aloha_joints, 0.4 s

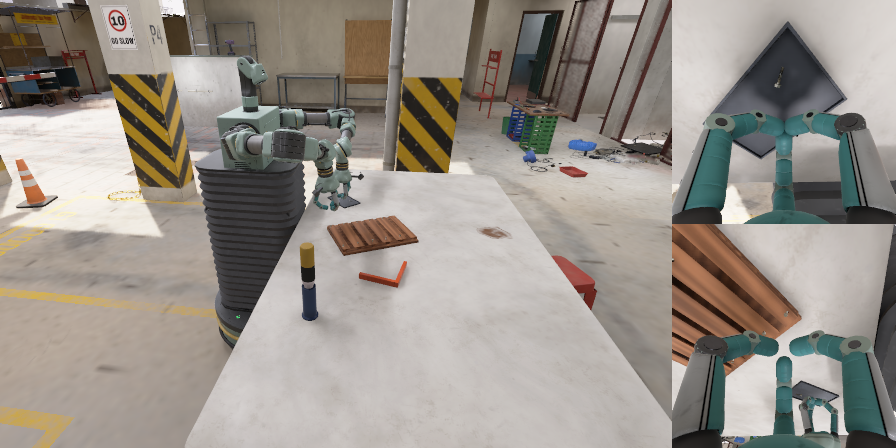R joints 108 46 -118 134 -119 77 114, 383 -181 104, 10 9 -99, -67 75 0, 14, tips 0 -15 132, 13 8 132, -13 8 132. L joints 89 31 -109 121 -127 88 4, 391 116 22, 0 0 -100, 47 -88 0, 1, tips 0 10 131, 7 -4 131, -7 -4 131. Torso joints 297. Base. Camera 585 -1430 702, -13 88 -47, 99 14 0
[1.550, 0.542, -1.910, 2.115, -2.223, 1.534, 0.072, 0.01, 0.000, 0.010, 0.131, 0.007, -0.004, 0.131, -0.007, -0.004, 0.131, 1.882, 0.806, -2.058, 2.342, -2.077, 1.339, 1.988, 0.10, 0.000, -0.015, 0.132, 0.013, 0.008, 0.132, -0.013, 0.008, 0.132, 0.297, 0.000, 0.000, 0.000]

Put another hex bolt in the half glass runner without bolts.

[1.521, 0.307, -1.832, 1.750, -2.133, 1.562, 0.079, 0.00, 0.000, 0.008, 0.130, 0.004, -0.002, 0.129, -0.004, -0.003, 0.129, 1.882, 0.807, -2.058, 2.344, -2.078, 1.340, 1.989, 0.10, 0.000, -0.015, 0.132, 0.013, 0.007, 0.132, -0.013, 0.007, 0.132, 0.297, 0.000, 0.000, 0.000]
